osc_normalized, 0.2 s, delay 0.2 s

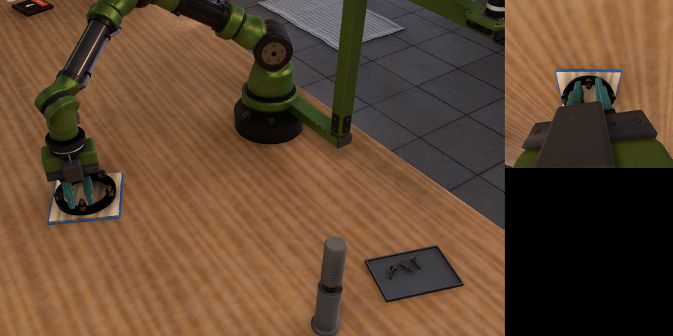R 495 54 48, 1 0 -100, 97 -26 1, 24. Camera 685 932 802, -44 -64 -63, -83 56 0

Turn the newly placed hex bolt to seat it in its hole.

[0.000, 0.000, 0.000, -0.001, 0.001, 0.008, 0.48]
